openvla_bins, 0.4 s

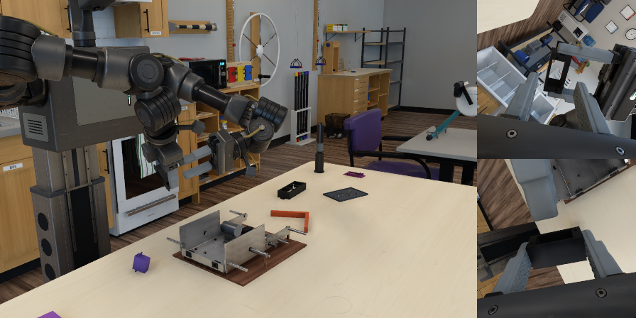R -171 35 1089, -3 67 74, 53 64 -55, 59. L -125 20 1113, -85 38 -37, 3 -67 -74, 44. Base. Camera 602, -2 -97 -26

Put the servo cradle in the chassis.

128 128 128 128 128 128 115 125 128 127 128 128 128 101 128 128 128
